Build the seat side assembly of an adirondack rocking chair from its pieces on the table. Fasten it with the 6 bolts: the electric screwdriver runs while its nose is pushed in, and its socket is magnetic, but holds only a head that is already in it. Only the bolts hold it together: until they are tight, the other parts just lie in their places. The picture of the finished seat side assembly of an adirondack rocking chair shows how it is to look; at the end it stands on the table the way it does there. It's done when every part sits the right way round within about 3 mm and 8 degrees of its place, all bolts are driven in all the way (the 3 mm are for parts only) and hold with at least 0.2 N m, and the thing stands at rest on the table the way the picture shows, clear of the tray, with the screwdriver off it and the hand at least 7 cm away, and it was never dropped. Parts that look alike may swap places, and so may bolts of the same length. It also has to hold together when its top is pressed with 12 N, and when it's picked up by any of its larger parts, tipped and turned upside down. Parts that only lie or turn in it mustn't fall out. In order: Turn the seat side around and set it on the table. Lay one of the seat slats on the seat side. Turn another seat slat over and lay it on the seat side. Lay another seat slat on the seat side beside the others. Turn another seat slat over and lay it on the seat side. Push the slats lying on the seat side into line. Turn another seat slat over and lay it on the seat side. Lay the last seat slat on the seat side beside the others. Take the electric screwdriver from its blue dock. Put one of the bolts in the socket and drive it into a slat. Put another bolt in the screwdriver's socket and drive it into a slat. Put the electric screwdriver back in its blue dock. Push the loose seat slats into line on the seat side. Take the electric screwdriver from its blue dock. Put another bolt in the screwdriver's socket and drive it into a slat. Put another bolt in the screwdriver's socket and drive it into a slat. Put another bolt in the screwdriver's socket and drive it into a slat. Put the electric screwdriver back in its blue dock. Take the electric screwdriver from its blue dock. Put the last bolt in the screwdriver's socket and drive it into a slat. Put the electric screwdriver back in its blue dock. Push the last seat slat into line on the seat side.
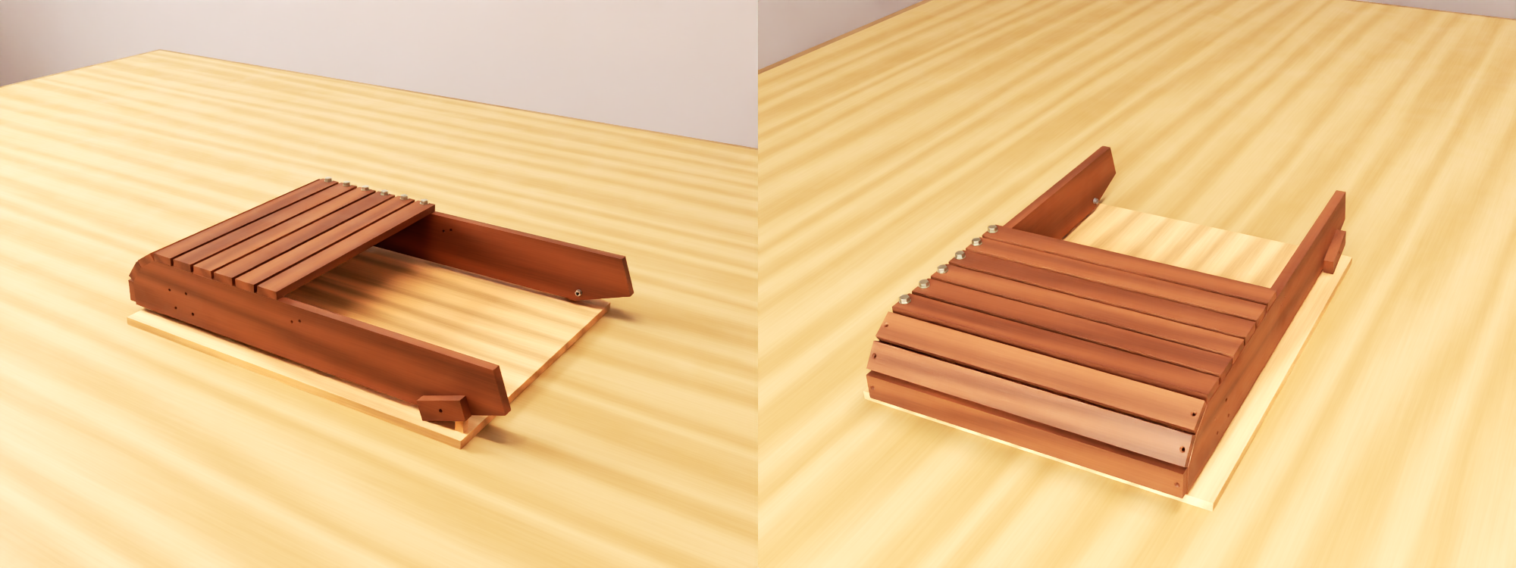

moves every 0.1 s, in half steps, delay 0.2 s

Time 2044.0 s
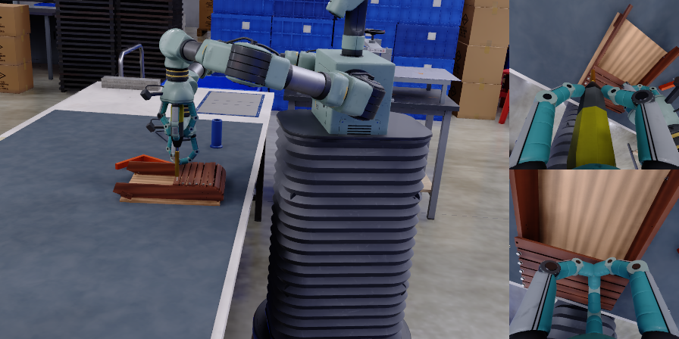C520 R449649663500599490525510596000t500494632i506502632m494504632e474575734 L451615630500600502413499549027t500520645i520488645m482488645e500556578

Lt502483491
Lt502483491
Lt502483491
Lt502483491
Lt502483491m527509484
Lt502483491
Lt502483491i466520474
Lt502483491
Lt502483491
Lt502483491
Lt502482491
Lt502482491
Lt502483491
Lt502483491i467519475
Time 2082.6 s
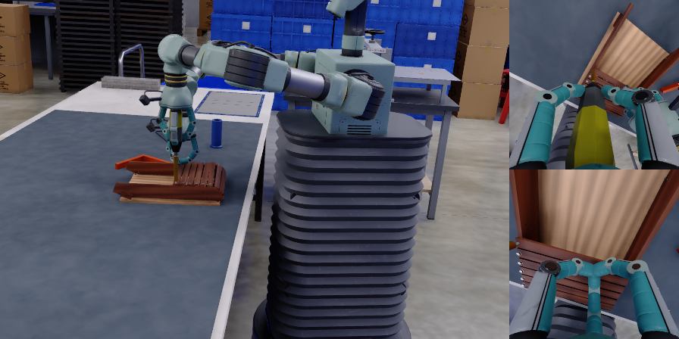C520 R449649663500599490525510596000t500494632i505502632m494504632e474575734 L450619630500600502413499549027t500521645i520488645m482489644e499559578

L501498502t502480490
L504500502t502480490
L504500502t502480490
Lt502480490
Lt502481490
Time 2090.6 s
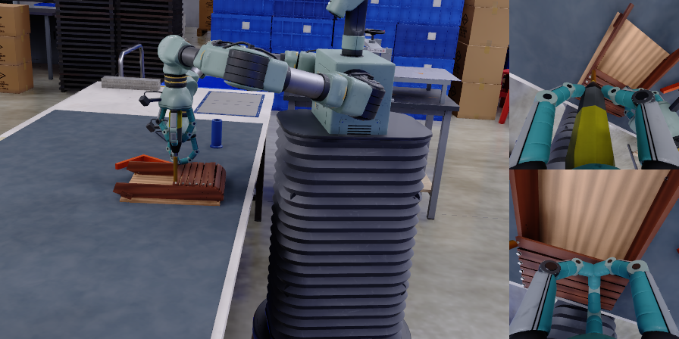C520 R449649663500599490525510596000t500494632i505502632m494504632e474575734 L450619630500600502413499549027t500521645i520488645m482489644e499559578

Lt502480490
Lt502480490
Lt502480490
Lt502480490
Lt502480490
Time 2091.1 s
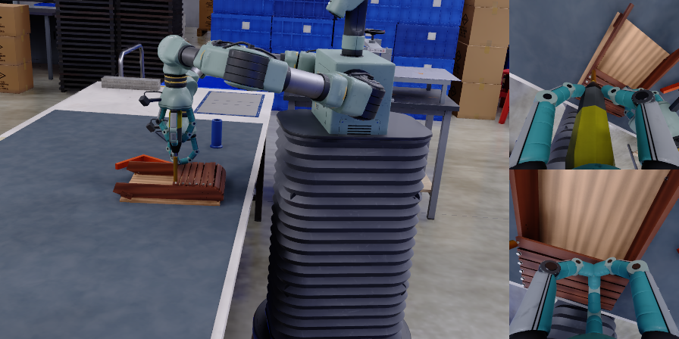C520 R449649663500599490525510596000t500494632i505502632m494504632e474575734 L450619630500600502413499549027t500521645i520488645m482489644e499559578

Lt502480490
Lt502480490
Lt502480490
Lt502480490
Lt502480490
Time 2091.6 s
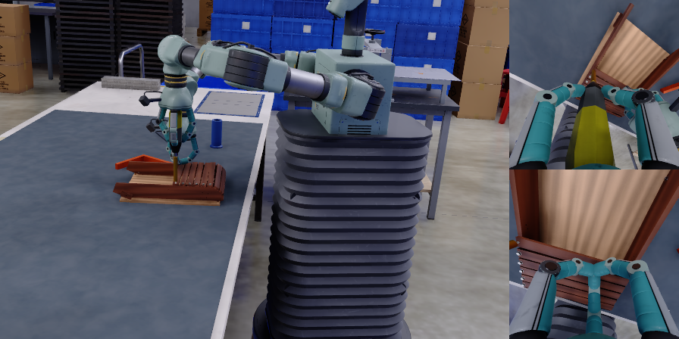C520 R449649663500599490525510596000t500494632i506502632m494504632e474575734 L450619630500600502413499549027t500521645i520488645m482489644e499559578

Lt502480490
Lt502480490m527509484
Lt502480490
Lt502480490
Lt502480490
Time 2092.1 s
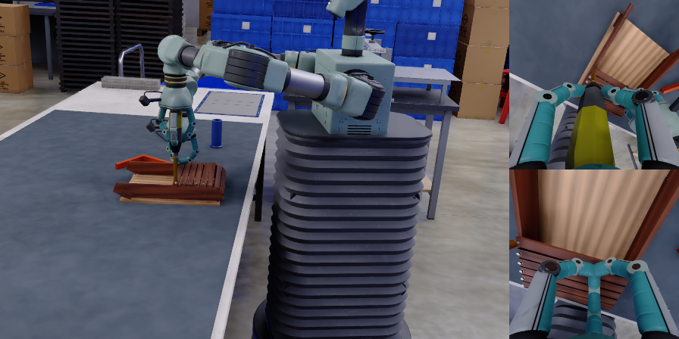C520 R449649663500599490525510596000t500494632i505502632m494504632e474575734 L450619630500600502413499549027t500521645i520488645m482489644e499559578

Lt502480490
Lt502480490
Lt502480490
Lt502480490
Lt502480490
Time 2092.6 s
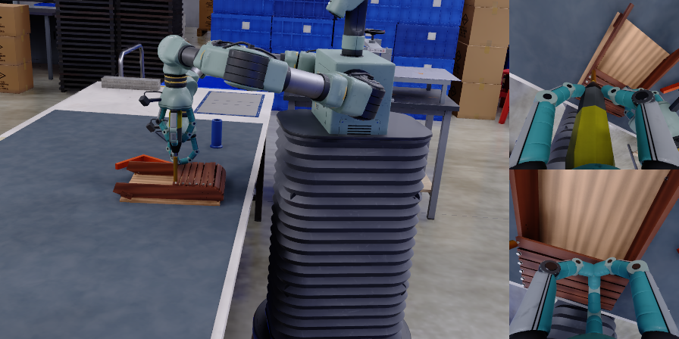C520 R449649663500599490525510596000t500494632i505502632m494504632e474575734 L450619630500600502413499549027t500521645i520488645m482489644e499559578

Lt502480490
Lt502480490
Lt502480490
Lt502480490i466520473
Lt502480490
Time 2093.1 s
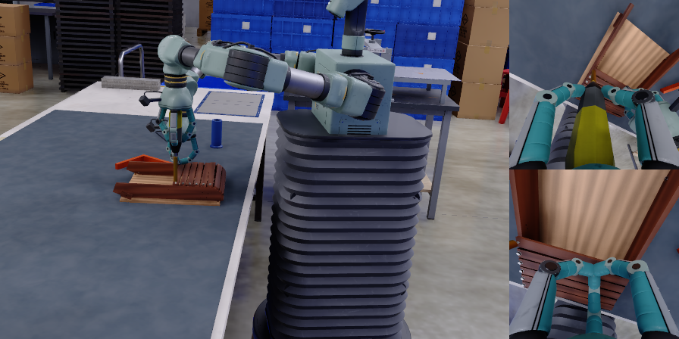C520 R449649663500599490525510596000t500494632i506502632m494504632e474575734 L450619630500600502413499549027t500521645i520488645m482489644e499559578

Lt502480490
Lt502480490i465520472
Lt502480490
Lt502480490
Lt502480490
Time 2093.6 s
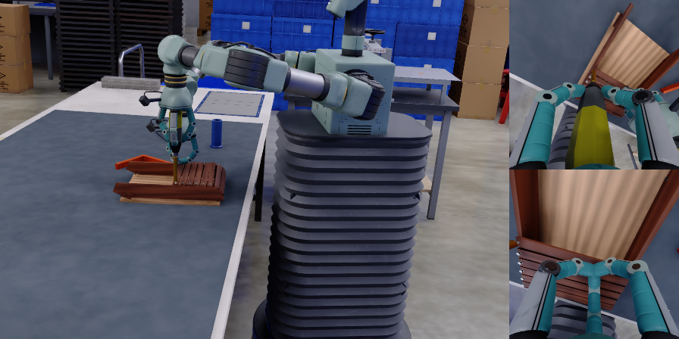C520 R449649663500599490525510596000t500494632i505502632m494504632e474575734 L450619630500600502413499549027t500521645i520488645m482489644e499559578

Lt502480490i466520473
Lt502480490
Lt502480490
Lt502480490i465520472
Lt502480490
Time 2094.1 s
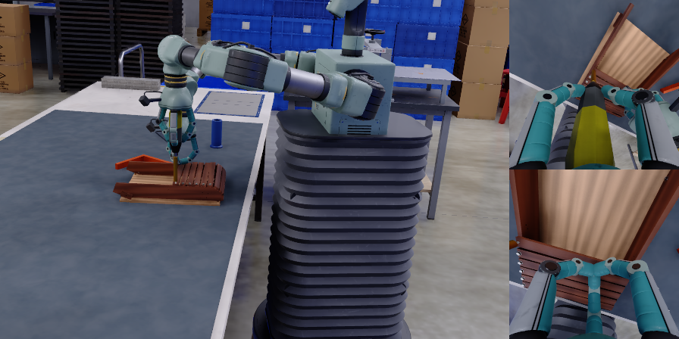C520 R449649663500599490525510596000t500494632i505502632m494504632e474575734 L450619630500600502413499549027t500520645i520488645m482489644e499559578

Lt502480490
Lt502480490i466520473
Lt502480490
Lt502480490
Lt502480490
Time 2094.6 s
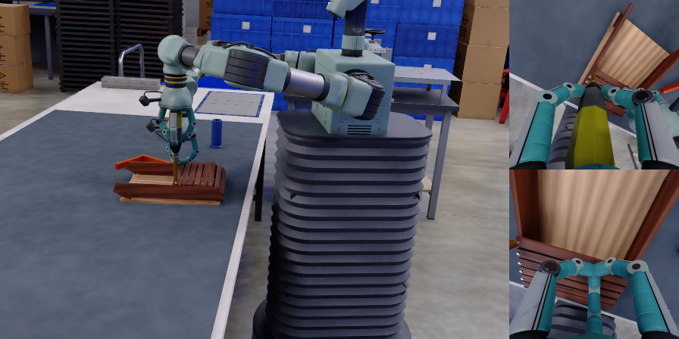C520 R449649663500599490525510596000t500494632i505502632m494504632e474575734 L450619630500600502413499549027t500520645i520488645m482489644e499559578

Lt502480490i465520472
Lt502480490
Lt502480490
Lt502480490i466520473
Lt502480490
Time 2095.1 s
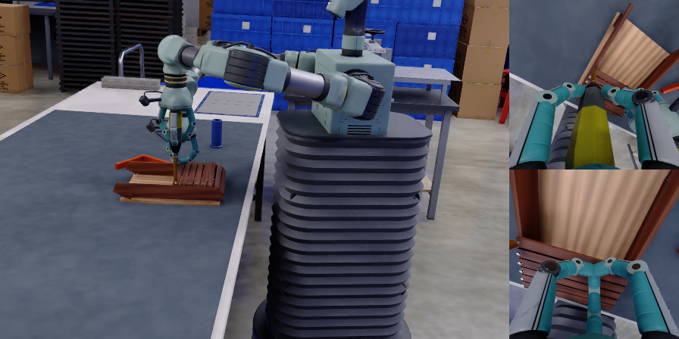C520 R449649663500599490525510596000t500494632i505502632m494504632e474575734 L450619630500600502413499549027t500520645i520488645m482489644e499559578

Lt502480490
Lt502480490
Lt502480490
Lt502480490
Lt502480490
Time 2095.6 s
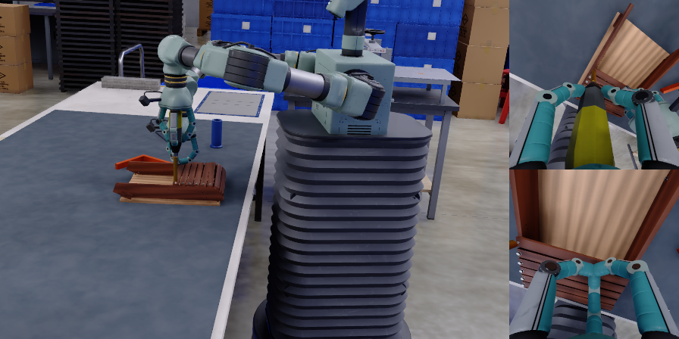C520 R449649663500599490525510596000t500494632i505502632m494504632e474575734 L450619630500600502413499549027t500520645i520488645m482489644e499559578

L503494500t502480490
L503492500t502480490
L503490500t502480490i465520472
Lt502480490
Lt502480490
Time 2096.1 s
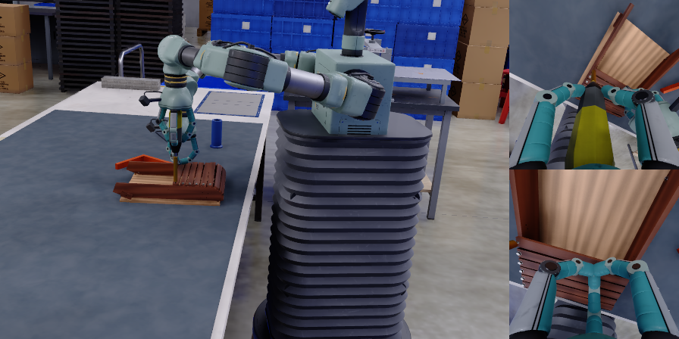C520 R449649663500599490525510596000t500494632i505502632m494504632e474575734 L450619630500600502413499549027t500520645i520488645m482489644e499559578

L501494502t502480490i465520473
L501498502t502480490
Lt502480490
L504500502t502481490
Lt502481490i466520473
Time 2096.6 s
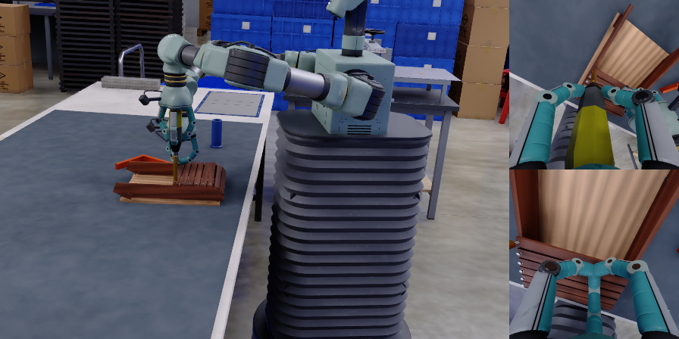C520 R449649663500599490525510596000t500494632i505502632m494504632e474575734 L450619630500600502413499549027t500520645i520488645m482489644e499559578

L504498502t502481490
Lt502480490i465520472
Lt502480490m527510484
Lt502480490
Lt502480490
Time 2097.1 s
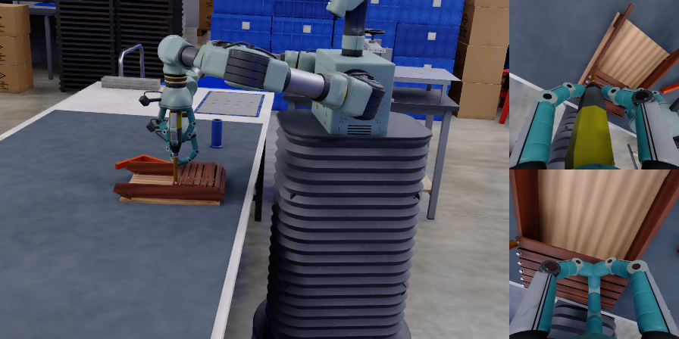C520 R449649663500599490525510596000t500494632i505502632m494504632e474575734 L450619630500600502413499549027t500520645i520488645m482489644e499559578

Lt502480490i466520473
Lt502480490
Lt502480490
Lt502480490
Lt502481490
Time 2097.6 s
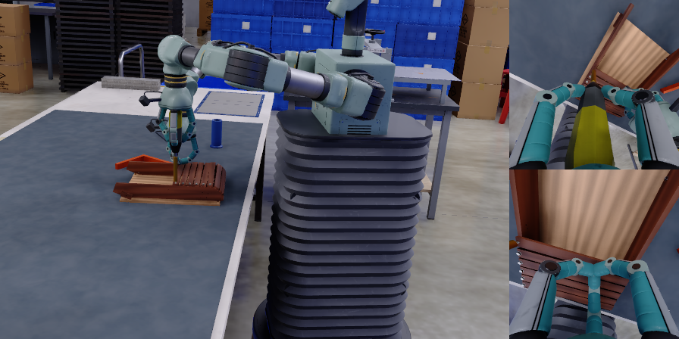C520 R449649663500599490525510596000t500494632i505502632m494504632e474575734 L450619630500600502413499549027t500520645i520488645m482489644e499559578

Lt502481490
Lt502480490
Lt502480490i465520472
Lt502480490
Lt502480490
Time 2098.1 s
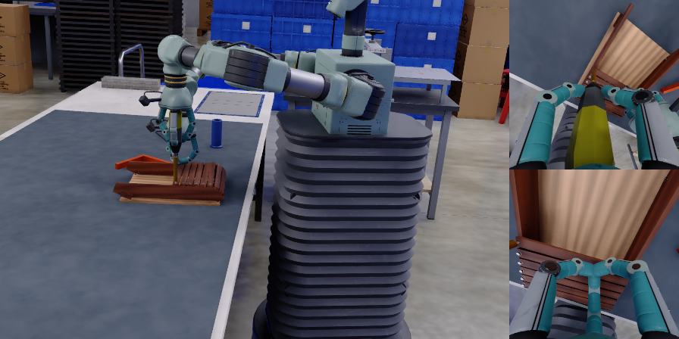C520 R449649663500599490525510596000t500494632i505502632m494504632e474575734 L450619630500600502413499549027t500520645i520488645m482489644e499559578

Lt502480490i466520473
Lt502480490
Lt502480490
Lt502480490
Lt502481490
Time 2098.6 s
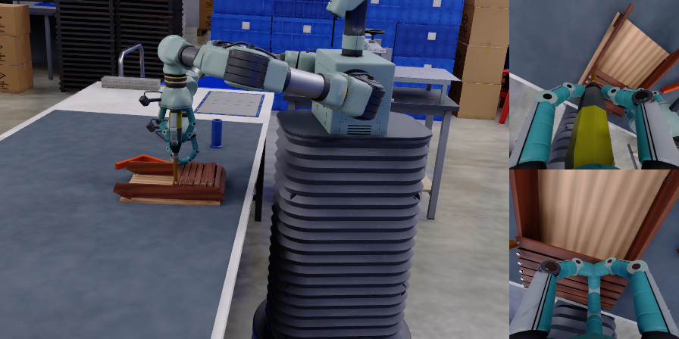C520 R449649663500599490525510596000t500494632i506502632m494504632e474575734 L450619630500600502413499549027t500520645i520488645m482489644e499559578

Lt502481490
Lt502480489
Lt502480490i465520472
Lt502480490
Lt502480490
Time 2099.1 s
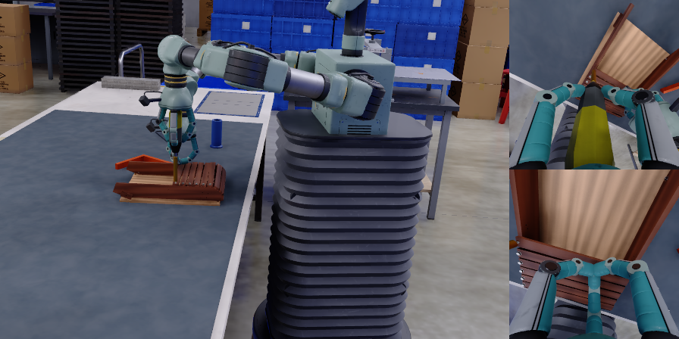C520 R449649663500599490525510596000t500494632i505502632m494504632e474575734 L450619630500600502413499549027t500520645i520488645m482489644e499559578

Lt502480490
Lt502480490i466520473
Lt502480490
Lt502480490
Lt502480490
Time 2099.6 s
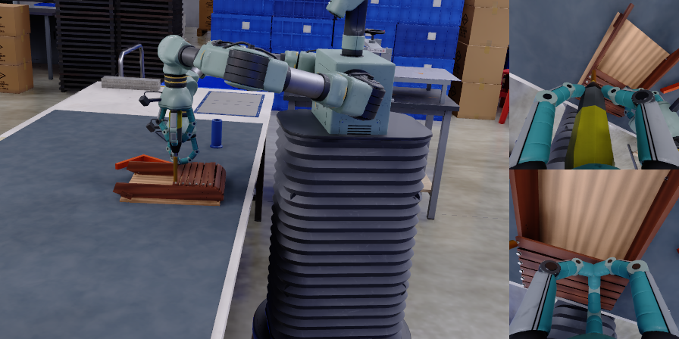C520 R449649663500599490525510596000t500494632i505502632m494504632e474575734 L450619630500600502413499549027t500520645i520488645m482489644e499559578

Lt502480490
Lt502480490
Lt502481490
Lt502481490
Lt502480490i465520472
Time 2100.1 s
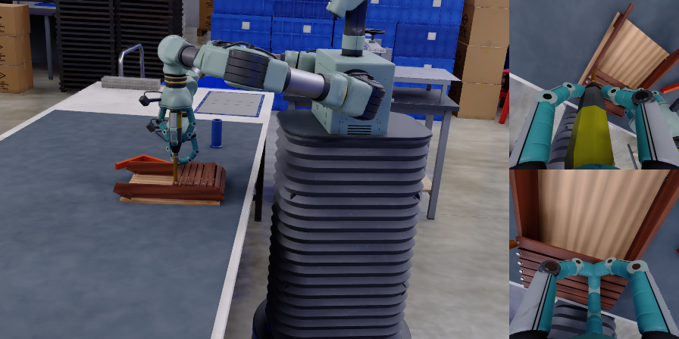C520 R449649663500599490525510596000t500494632i505502632m494504632e474575734 L450619630500600502413499549027t500520645i520488645m482489644e499559578

Lt502480490
Lt502480490
Lt502480490
Lt502480490i466520473
Lt502480490
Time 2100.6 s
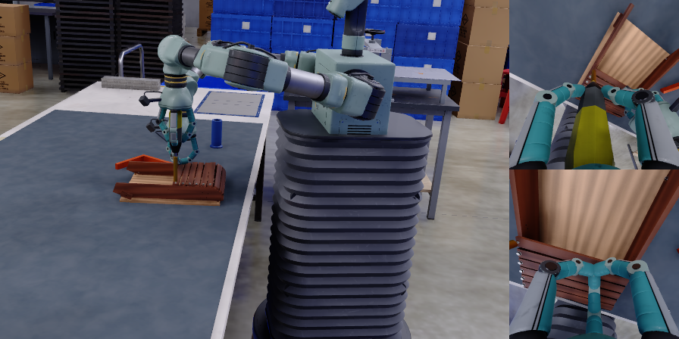C520 R449649663500599490525510596000t500494632i506502632m494504632e474575734 L450619630500600502413499549027t500520645i519488645m482489644e499559578

Lt502480490
Lt502480490
Lt502480490
Lt502481490
Lt502481490
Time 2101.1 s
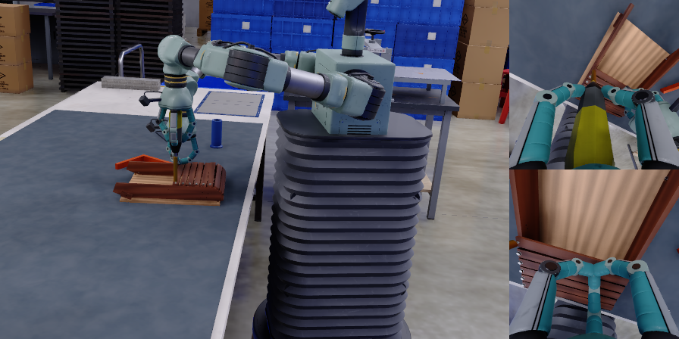C520 R449649663500599490525510596000t500494632i506502632m494504632e474575734 L450619630500600502413499549027t500520645i520488645m482489644e499559578

Lt502480489i465520472
Lt502480490
Lt502480490
Lt502480490
Lt502480490
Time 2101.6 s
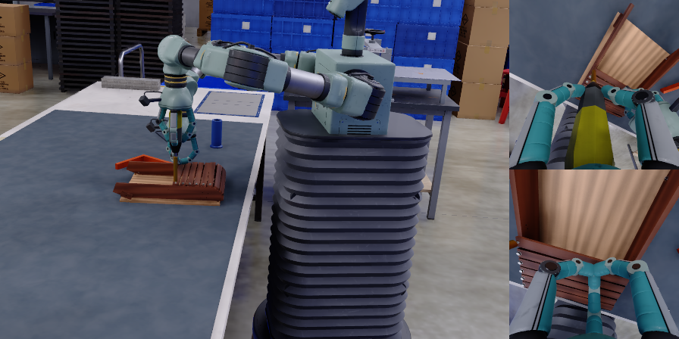C520 R449649663500599490525510596000t500494632i506502632m494504632e474575734 L450619630500600502413499549027t500520645i519488645m482489644e499559578

Lt502480490i466520473
Lt502480490
Lt502480490
Lt502480490
Lt502480490
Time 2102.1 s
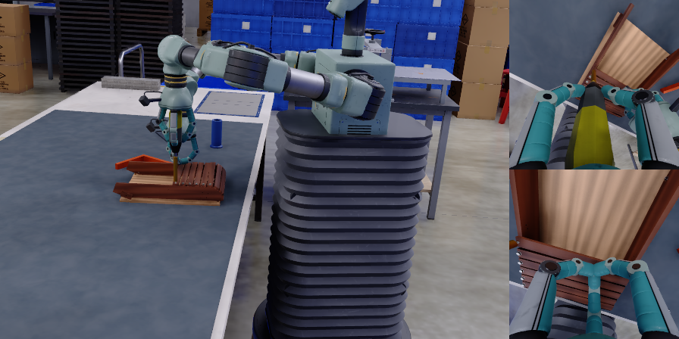C520 R449649663500599490525510596000t500494632i505502632m494504632e474575734 L450619630500600502413499549027t500520645i520488645m482489644e499559578

Lt502480490
Lt502480490
Lt502481490
L503494500t502481490
L503492500t502480489i465520472
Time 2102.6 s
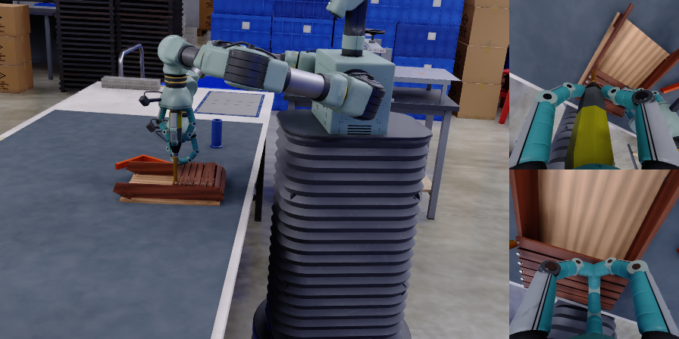C520 R449649663500599490525510596000t500494632i505502632m494504632e474575734 L450619630500600502413499549027t500520645i520488645m482489644e499559578

Lt502480490
L504492502t502480490
Lt502480490
Lt502480489
L501496502t502480489
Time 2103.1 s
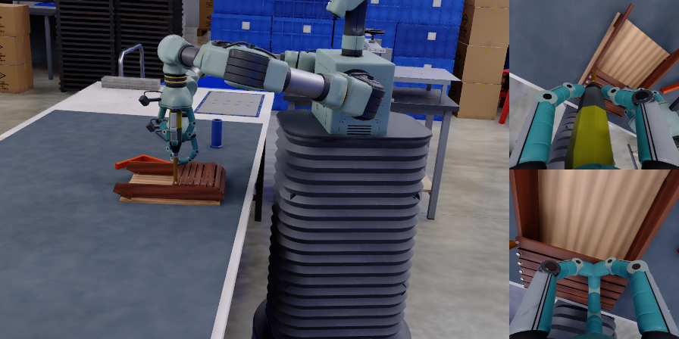C520 R449649663500599490525510596000t500494632i505502632m494504632e474575734 L450619630500600502413499549027t500520645i519488645m482489644e499559578

L501498502t502480489
Lt502480490
Lt502480490
Lt502480490
Lt502480490
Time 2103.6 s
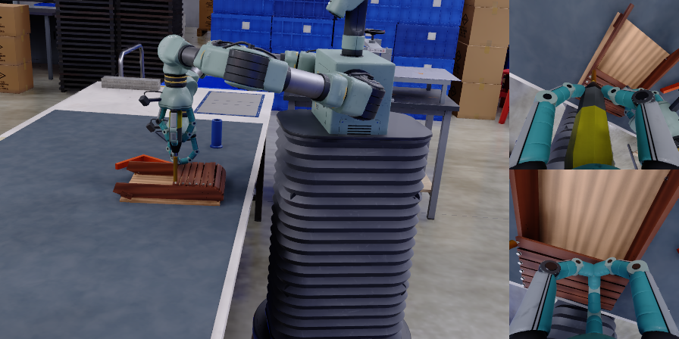C520 R449649663500599490525510596000t500494632i505502632m494504632e474575734 L450619630500600502413499549027t500520645i519488645m482489644e499559578

Lt502480490
Lt502480490
Lt502480490
Lt502480490m527509484
Lt502480490i466520473
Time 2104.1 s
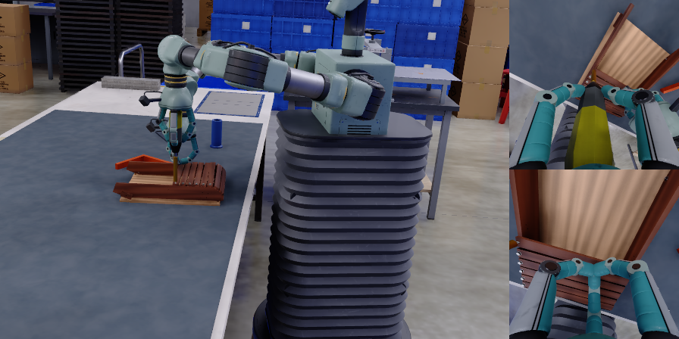C520 R449649663500599490525510596000t500494632i506502632m494504632e474575734 L450619630500600502413499549027t500520645i519488645m482489644e499559578

Lt502481490
Lt502481490
Lt502480490i465520472
Lt502480490i465521472
Lt502480490
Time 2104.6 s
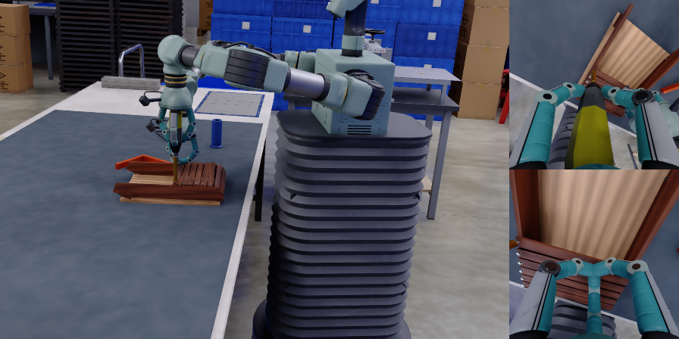C520 R449649663500599490525510596000t500494632i505502632m494504632e474575734 L450619630500600502413499549027t500520645i520488645m482489644e499559578

Lt502480490i465520473
Lt502480490i466520473
Lt502480490
Lt502481490
Lt502481490
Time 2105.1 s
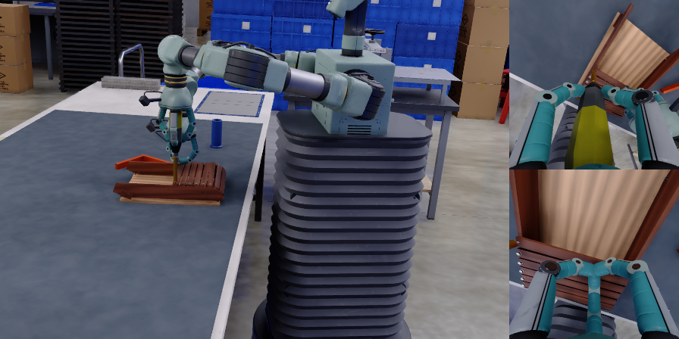C520 R449649663500599490525510596000t500494632i505502632m494504632e474575734 L450619630500600502413499549027t500520645i520488645m482489644e499559578

Lt502480489i465520472
Lt502480490
Lt502480490m527510484
Lt502480490
Lt502480490
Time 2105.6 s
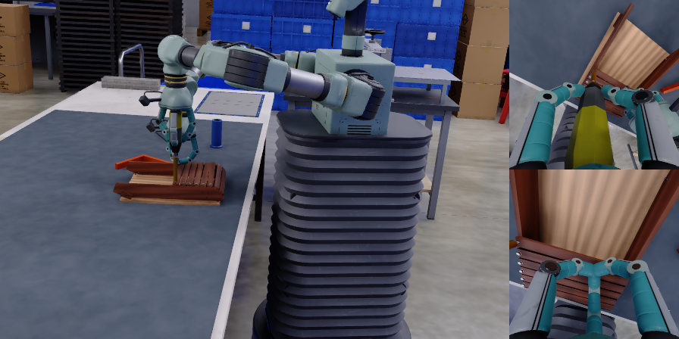C520 R449649663500599490525510596000t500494632i505502632m494504632e474575734 L450619630500600502413499549027t500520645i520488645m482489644e499559578

Lt502480490
Lt502480490i466520473
Lt502480490
Lt502481490
Lt502481490
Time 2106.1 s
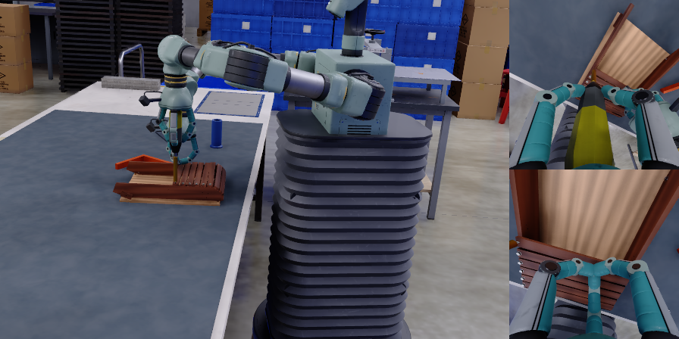C520 R449649663500599490525510596000t500494632i505502632m494504632e474575734 L450619630500600502413499549027t500520645i520488645m482489644e499559578

Lt502480490i465520472
Lt502480490
Lt502480490
Lt502480490
Lt502480490i466520473
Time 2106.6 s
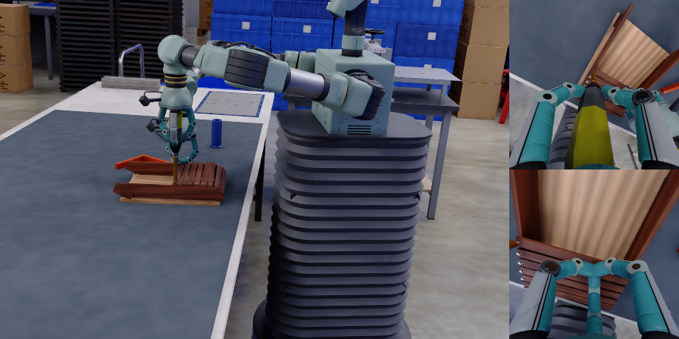C520 R449649663500599490525510596000t500494632i505502632m494504632e474575734 L450619630500600502413499549027t500520645i519488645m482489644e499559578

Lt502480490
Lt502481490
Lt502481490
Lt502481490
Lt502480490i465520472
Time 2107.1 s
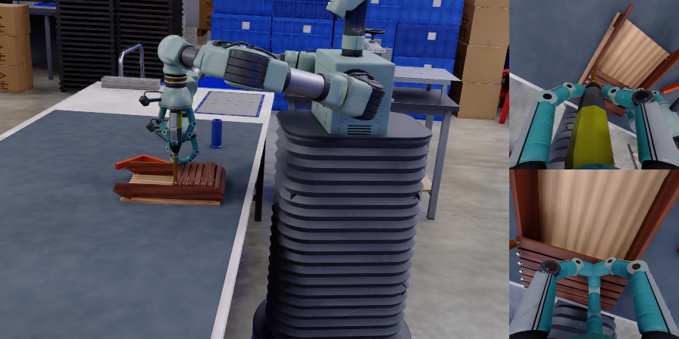C520 R449649663500599490525510596000t500494632i505502632m494504632e474575734 L450619630500600502413499549027t500521645i520488645m482489644e499559578

Lt502480490
Lt502480490
Lt502480490
Lt502480490i466520473
Lt502480490
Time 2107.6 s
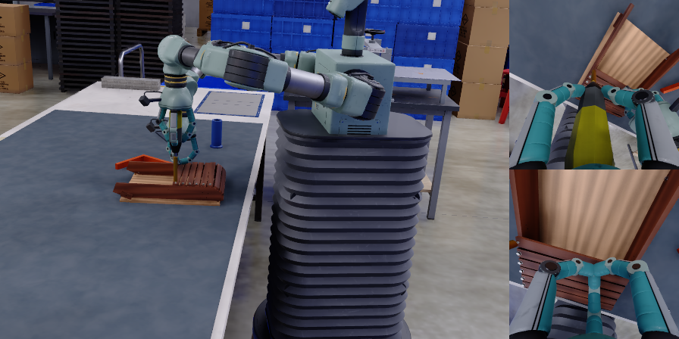C520 R449649663500599490525510596000t500494632i505502632m494504632e474575734 L450619630500600502413499549027t500520645i519488645m482489644e499559578

Lt502481490
Lt502481490
Lt502481490i465520472
Lt502480490
Lt502480490
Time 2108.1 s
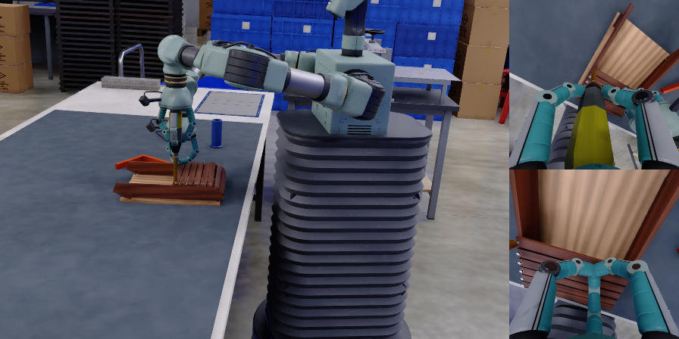C520 R449649663500599490525510596000t500494632i505502632m494504632e474575734 L450619630500600502413499549027t500521645i520488645m482489644e499559578

Lt502480489
Lt502480490
Lt502480490
Lt502480490
Lt502480490i466520473
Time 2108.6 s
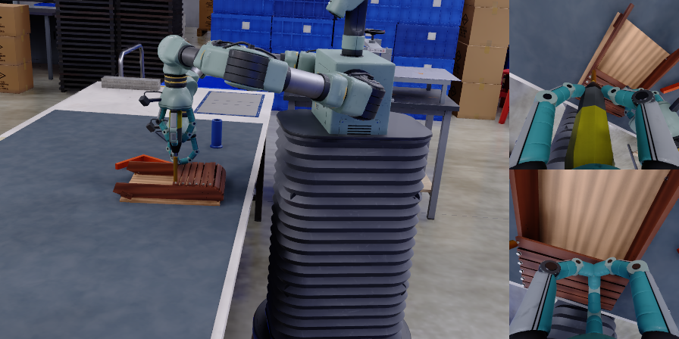C520 R449649663500599490525510596000t500494632i505502632m494504632e474575734 L450619630500600502413499549027t500520645i519488645m482489644e499559578

Lt502480490
Lt502481490
Lt502481490
Lt502480490i465520472
Lt502480490
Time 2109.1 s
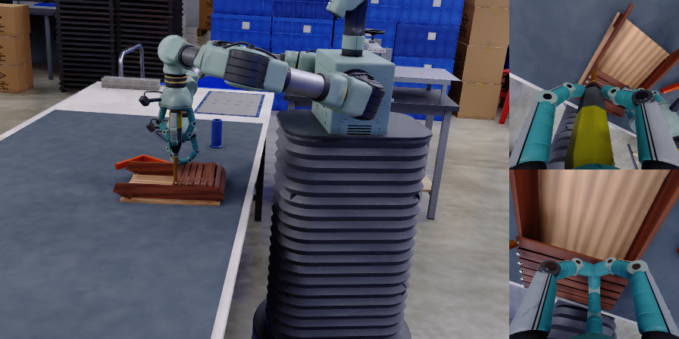C520 R449649663500599490525510596000t500494632i505502632m494504632e474575734 L450619630500600502413499549027t500521645i520488645m482489644e499559578

Lt502480490
L504494502t502480490
L504492502t502480490i466520473
L504490502t502480490
Lt502481490
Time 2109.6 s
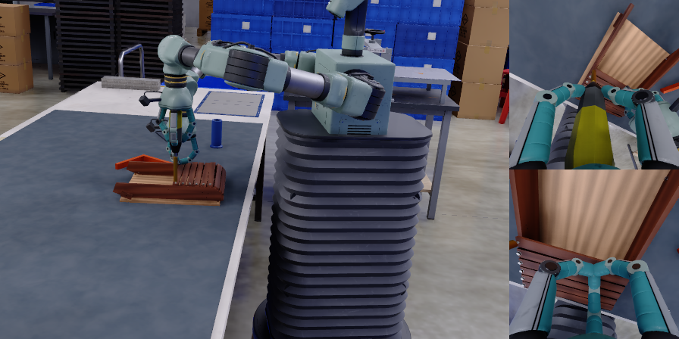C520 R449649663500599490525510596000t500494632i505502632m494504632e474575734 L450619630500600502413499549027t500520645i519488645m482489644e499559578

Lt502481490
L503494500t502481489i465520472
L503496500t502480490
L503498500t502480490
L503500500t502480490i464521471
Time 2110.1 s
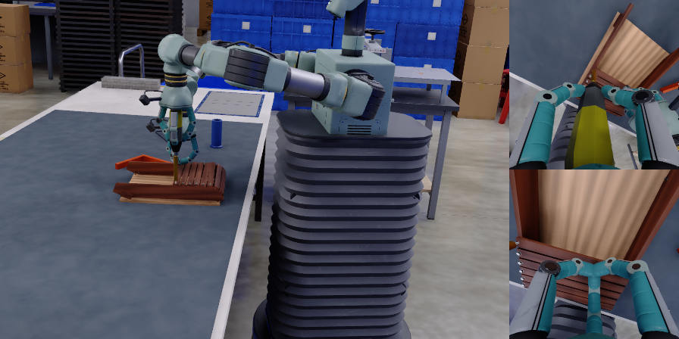C520 R449649663500599490525510596000t500494632i505502632m494504632e474575734 L450619630500600502413499549027t500520645i520488645m482489644e499559578

Lt502480490i465521472
L501500502t502480489i465520472
Lt502480490
Lt502480490
Lt502480490
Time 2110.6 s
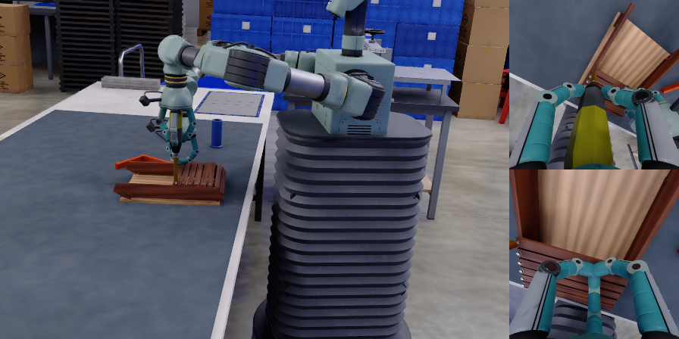C520 R449649663500599490525510596000t500494632i505502632m494504632e474575734 L450619630500600502413499549027t500520645i519488645m482489644e499559578

Lt502480490i466520473
Lt502480490
Lt502480490
Lt502481490
Lt502481490
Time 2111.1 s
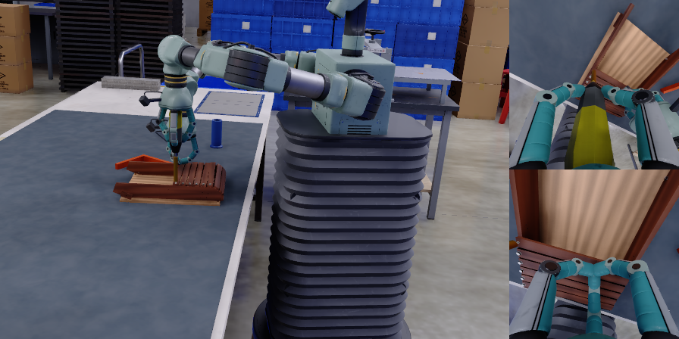C520 R449649663500599490525510596000t500494632i505502632m494504632e474575734 L450619630500600502413499549027t500520645i520488645m482489644e499559578

Lt502480489
Lt502480490i465520472
Lt502480490
Lt502480490
Lt502480490i466520473
